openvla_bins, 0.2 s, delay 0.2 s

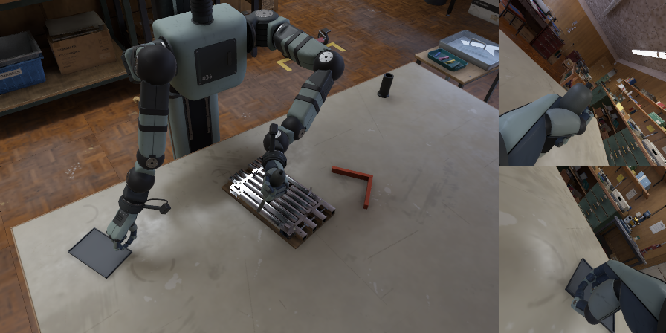R -332 214 1071, -2 70 72, -62 56 -56, 0, tips 15 34 90, 16 44 91, 5 38 53, -8 36 48. L 25 64 926, -67 42 -61, -69 -65 32, 0, tips 31 -55 85, 16 -28 62, 4 -27 61, -7 -24 56. Base. Camera 939, 1 -70 -71

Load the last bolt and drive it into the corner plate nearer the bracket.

137 122 134 129 95 95 0 128 128 128 128 128 128 128 128 128 128 128 128 112 151 148 156 106 158 0 128 128 128 128 128 128 128 128 128 129 128 128 128 128 128
